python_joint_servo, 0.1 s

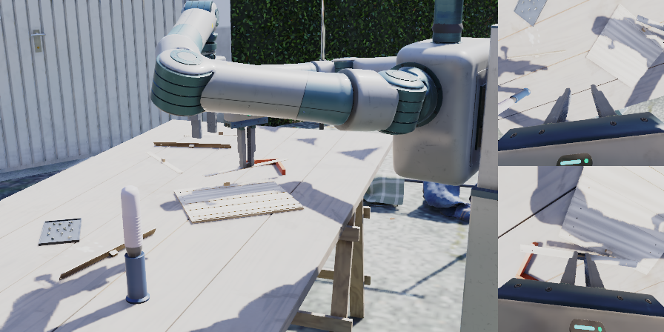R joints 82 22 -83 84 82 -93 84, 669 -88 66, 0 0 -100, 38 92 0, 17. L joints 104 55 -81 116 -74 104 66, 513 300 268, 0 0 -100, 5 -100 0, 50. Torso joints 613. Base. Camera -403 1420 618, 55 -78 -29, -82 -57 -2
right.servo_j([1.428, 0.379, -1.452, 1.465, 1.429, -1.623, 1.469])
right.gripper.move(0.017)
left.servo_j([1.810, 0.965, -1.421, 2.016, -1.295, 1.817, 1.146])
left.gripper.move(0.050)
torso.move(0.613)
base.move(0.000, 0.000, 0.000)

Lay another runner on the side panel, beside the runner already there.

right.servo_j([1.425, 0.244, -1.454, 1.373, 1.414, -1.624, 1.685])
right.gripper.move(0.000)
left.servo_j([1.802, 0.968, -1.424, 2.023, -1.303, 1.809, 1.148])
torso.move(0.618)
